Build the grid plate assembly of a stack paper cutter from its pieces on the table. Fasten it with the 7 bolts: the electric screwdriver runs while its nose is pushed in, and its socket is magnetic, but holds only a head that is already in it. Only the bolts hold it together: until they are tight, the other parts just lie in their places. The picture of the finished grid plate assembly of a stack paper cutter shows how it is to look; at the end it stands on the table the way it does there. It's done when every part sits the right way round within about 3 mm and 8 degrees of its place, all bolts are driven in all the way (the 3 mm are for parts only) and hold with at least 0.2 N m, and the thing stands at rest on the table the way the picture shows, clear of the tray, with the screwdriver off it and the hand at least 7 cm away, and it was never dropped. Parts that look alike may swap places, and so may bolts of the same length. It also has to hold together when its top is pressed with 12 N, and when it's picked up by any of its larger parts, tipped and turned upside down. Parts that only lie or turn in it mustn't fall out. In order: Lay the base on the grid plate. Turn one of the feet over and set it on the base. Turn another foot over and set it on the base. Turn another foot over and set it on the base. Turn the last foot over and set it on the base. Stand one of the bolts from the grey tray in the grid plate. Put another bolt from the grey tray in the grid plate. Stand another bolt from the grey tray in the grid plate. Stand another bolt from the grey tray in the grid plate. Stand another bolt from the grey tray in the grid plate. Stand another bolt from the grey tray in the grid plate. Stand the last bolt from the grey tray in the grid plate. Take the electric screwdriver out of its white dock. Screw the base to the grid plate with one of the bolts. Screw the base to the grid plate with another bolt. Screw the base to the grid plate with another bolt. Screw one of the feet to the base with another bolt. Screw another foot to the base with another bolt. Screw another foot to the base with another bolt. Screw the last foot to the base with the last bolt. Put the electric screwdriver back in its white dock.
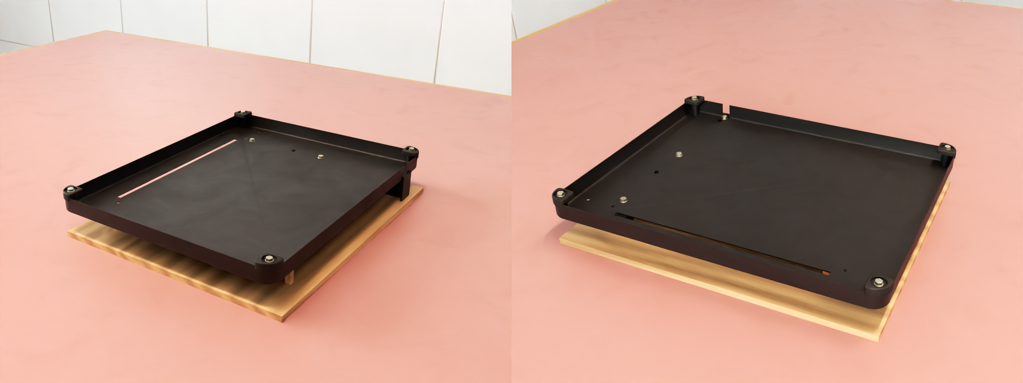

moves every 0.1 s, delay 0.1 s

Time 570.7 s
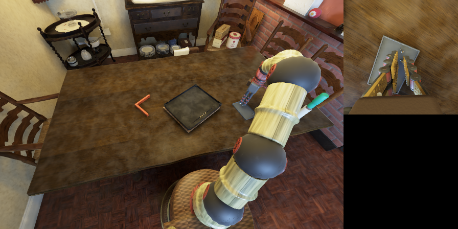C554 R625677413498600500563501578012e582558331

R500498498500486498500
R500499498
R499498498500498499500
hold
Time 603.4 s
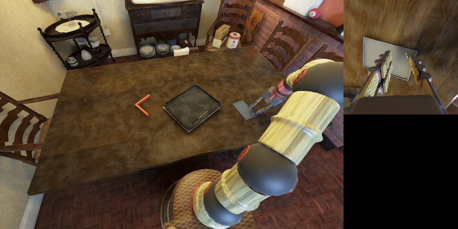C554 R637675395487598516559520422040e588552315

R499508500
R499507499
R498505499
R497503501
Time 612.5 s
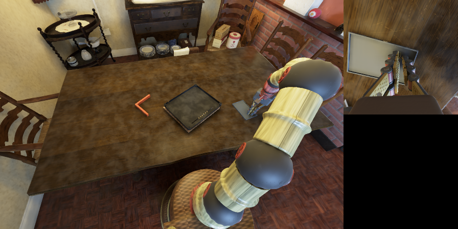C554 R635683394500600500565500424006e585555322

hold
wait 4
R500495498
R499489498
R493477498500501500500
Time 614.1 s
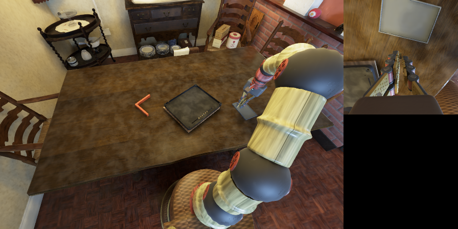C554 R606663394489599498561505421006e571543314

R443499499499502508500
R443501498499501508500
R443503497499501508500
R445508497499501508500
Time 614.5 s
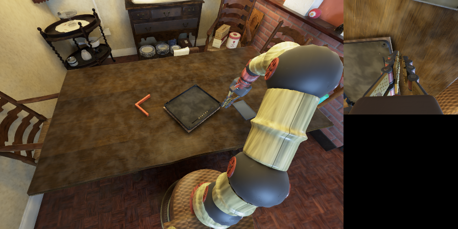C554 R583664394479598497559510420006e565541312

R449512498499501508500
R460514498500500506500
R474512499500500504500
R486507499
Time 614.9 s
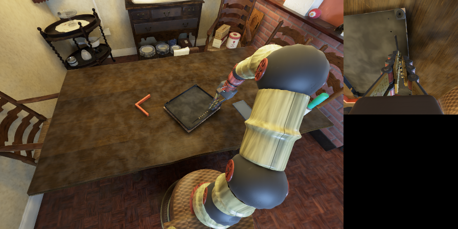C554 R565669393472596496557514419006e560541313

hold
R499499499
hold
hold
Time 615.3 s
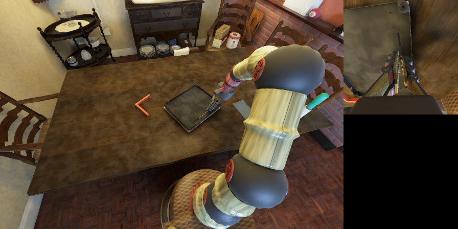C554 R563670393470595496557515419006e559542314

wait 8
R499500499500499500500
R499503499500497499500
R498506500499496499500
R498507500499496499500
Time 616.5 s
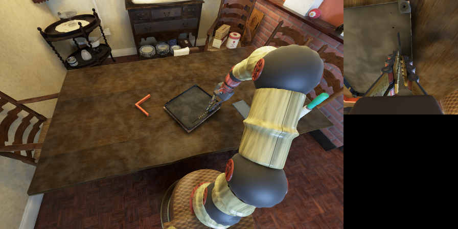C554 R563671393471596495559514421006e560542315

R498507500499497499500
R499505500
R499502500
hold
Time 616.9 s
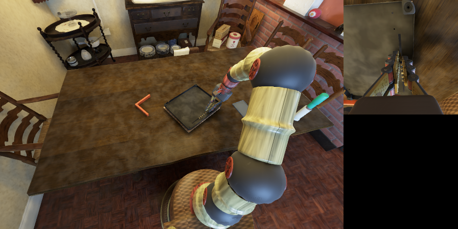C554 R562675394472596493562513422006e560544317

R500499499
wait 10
R500498499500500500506
hold
hold
hold
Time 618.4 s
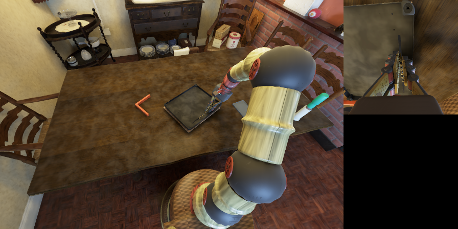C554 R563675394472596493562513422006e560544318

R499499499
hold
hold
hold
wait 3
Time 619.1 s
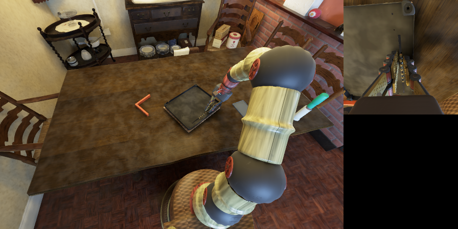C554 R563675394472596493562513422012e560544318

hold
hold
hold
hold
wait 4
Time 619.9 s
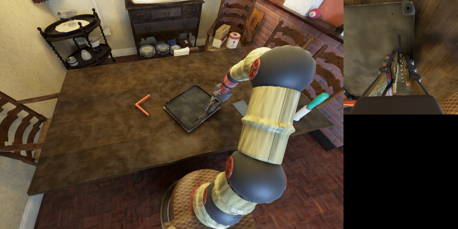C554 R563675394472596493562513422012e560544318

hold
hold
hold
hold
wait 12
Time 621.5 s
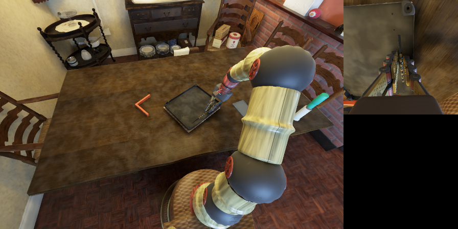C554 R563675394472596493562513422012e560544318

hold
hold
hold
hold
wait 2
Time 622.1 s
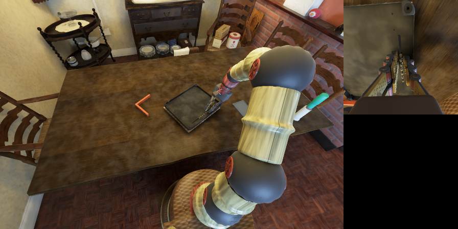C554 R563675394472596493562513422012e560544318

hold
hold
hold
hold
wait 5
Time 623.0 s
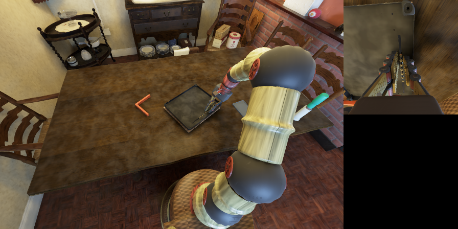C554 R563675394472596493562513422012e560544318

hold
hold
hold
hold
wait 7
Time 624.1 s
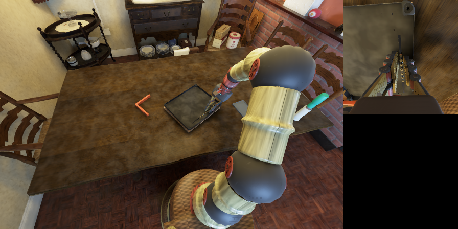C554 R563675394472596493562513422012e560544318

hold
hold
hold
hold
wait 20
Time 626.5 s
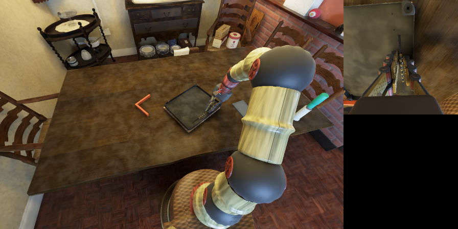C554 R563675394472596493562513422012e560544318

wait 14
R499496499
R499490499
R499482499
R498474499
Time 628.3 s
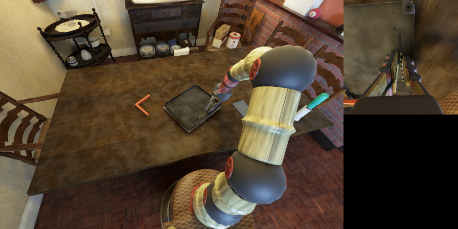C554 R562673394472596493562513422012e559544317

R499472499
R500477500
R501486500
R500493500
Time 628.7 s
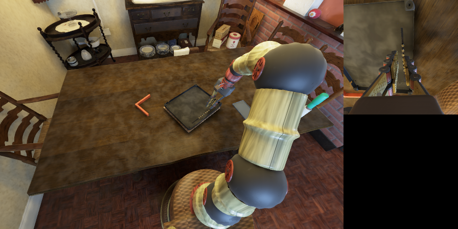C554 R562664394472596493562513422012e558540313

hold
hold
hold
B500498500
B500489500
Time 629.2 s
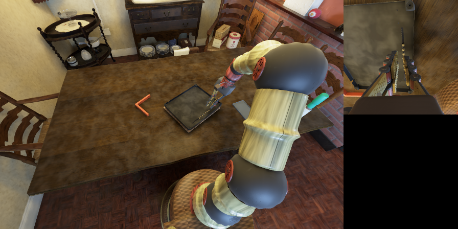C554 R562663394472596493562513422012e558540313

B500474500
B500459500
B500451500
B500452500
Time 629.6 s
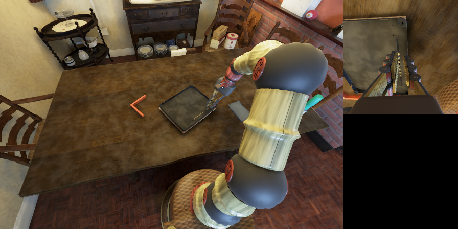C554 R563663394472596493562512422012e557540312

B500462499
B500478499
hold
hold
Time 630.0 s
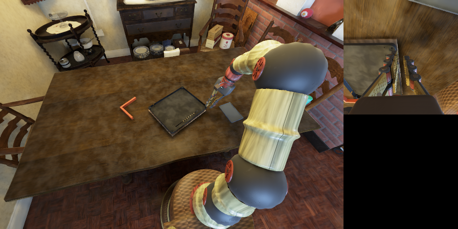C554 R561663394471596493562513422012e556540312

hold
hold
hold
hold
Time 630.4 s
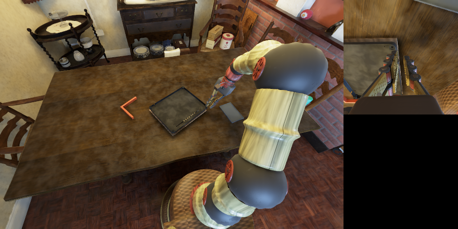C554 R562663394472596493562513422012e558540313

hold
hold
hold
hold
R500497499
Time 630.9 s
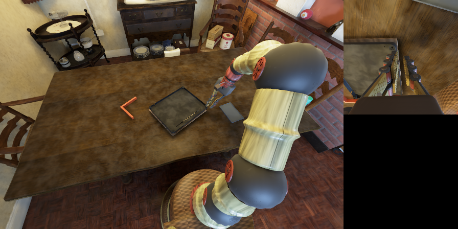C554 R562663394472596493562513422012e558540313

R500493499
R501486499500500500540
R503473499500501500540
R508461498500502499540
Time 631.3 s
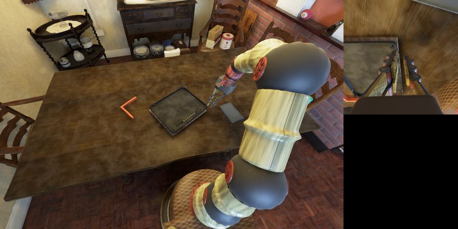C554 R563659394472596493562513422012e558539312

R514452497499503499540
R520450495499504498540
R527452496499505498540
R533456496498506497532
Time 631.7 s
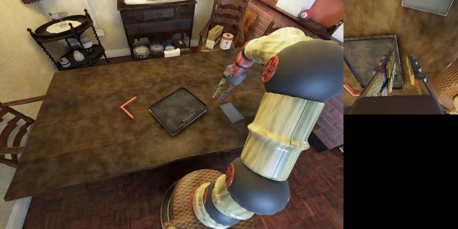C554 R569641393474596494558511419031e558535305

R537461495498507497500
R540465494498508497500
R544470493498509497500
R547474493498509496500
